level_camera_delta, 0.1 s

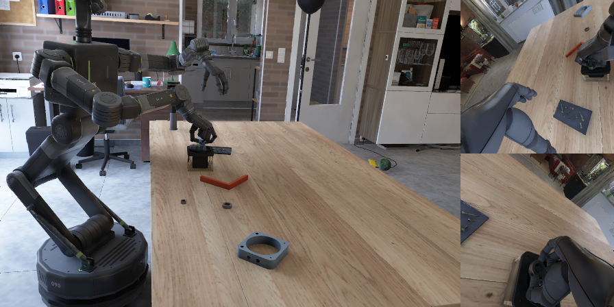R -91 445 1486, -1 100 1, 99 1 -13, 16, tips 17 26 106, 17 68 107, 7 45 63, -10 43 56, -22 42 51. L -70 261 1749, 0 100 -1, -77 0 63, 96, tips 15 12 123, 21 -106 124, 4 -106 125, -13 -107 122, -28 -104 102. Base. Camera 536, 2 31 95, 100 -5 0

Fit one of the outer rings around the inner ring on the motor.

R500502500500500500485t500506498i501494497m500499500r500500500l500500500 L500500500
